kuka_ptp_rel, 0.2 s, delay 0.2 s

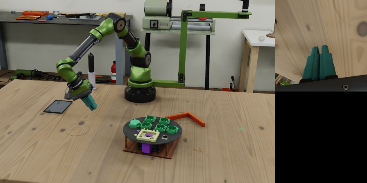R joints 21 40 -18 89 -4 100 100, 352 -162 846, -21 47 -85, -5 -88 -48, 6. Camera 1726 242 1466, -92 -14 -36, -15 99 1

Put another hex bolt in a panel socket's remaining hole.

PTP_REL {A1 0.51, A2 1.86, A3 4.83, A4 -3.40, A5 -1.15, A6 3.82, A7 -8.54}
GRIP(14.4)
